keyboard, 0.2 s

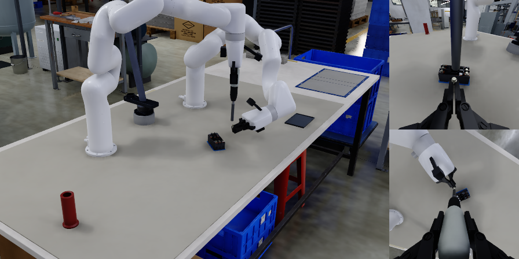R 169 492 1605, 4 100 0, -16 0 -99, 36. L 198 722 1614, -88 25 -40, -42 0 91, 3. Camera 788, 1 41 91, 100 -2 0

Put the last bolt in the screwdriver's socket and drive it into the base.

R> x36 L> a1 f1 s1 x3
